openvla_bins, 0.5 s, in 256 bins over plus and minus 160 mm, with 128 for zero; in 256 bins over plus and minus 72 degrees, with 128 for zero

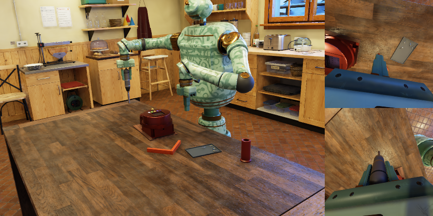R -232 -196 1923, 5 96 29, 97 -12 23, 36. L 125 2 1496, 6 96 29, 48 22 -85, 0. Base. Camera 615, -6 -96 -29

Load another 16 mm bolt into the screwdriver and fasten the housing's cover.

128 128 128 128 128 128 59 128 128 128 128 128 128 0 130 212 128
